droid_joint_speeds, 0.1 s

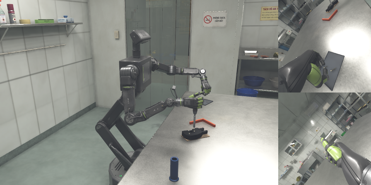R joints 6 16 -8 116 -1 -25 105, 561 -172 250, 71 70 5, 70 -71 10, 0, tips 66 94 80, 22 40 72, 5 39 72, -11 37 70, -28 42 71. L joints 48 57 -40 57 98 -77 -74, 507 460 63, -3 5 -100, -50 86 5, 3, tips 17 -34 107, 18 -60 108, 6 -43 74, -10 -40 66, -21 -39 60. Torso joints 395. Base. Camera 695 -1679 749, -35 89 -30, 93 36 -2

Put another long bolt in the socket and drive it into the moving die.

[0.51, 0.10, -0.30, 0.10, 0.36, -0.53, -0.02, 1.00, 0.000, 0.000, 0.000, 0.000, 0.000, 0.000, -0.001, -0.001, 0.010, 0.000, 0.000, 0.000, 0.000, 0.000, 0.000, 0.01, -0.01, 0.00, -0.02, 0.00, 0.00, -0.01, 0.96, 0.000, 0.000, 0.000, 0.000, 0.000, 0.000, 0.000, 0.000, 0.000, 0.000, 0.000, 0.000, 0.000, 0.000, 0.000, 0.000, 0.000, 0.000, 0.00]
